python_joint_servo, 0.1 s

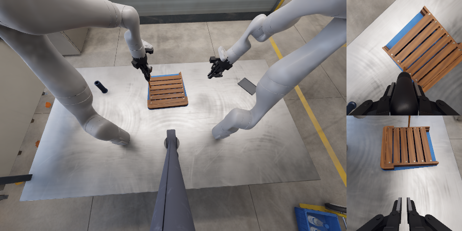R joints -17 17 -4 117 -28 56 121, 402 -283 192, 0 43 -90, 100 0 0, 10. L joints 33 18 8 103 -3 56 18, 432 141 215, 4 -3 -100, -65 -76 -1, 35. Camera -104 -3 800, 36 -2 -93, -6 -100 0
right.servo_j([-0.303, 0.301, -0.073, 2.035, -0.495, 0.974, 2.119])
right.gripper.move(0.010)
left.servo_j([0.569, 0.316, 0.140, 1.801, -0.061, 0.974, 0.308])
left.gripper.move(0.035)

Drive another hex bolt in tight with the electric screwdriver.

right.gripper.move(0.009)
left.servo_j([0.568, 0.321, 0.139, 1.819, -0.061, 0.949, 0.309])
left.gripper.move(0.024)
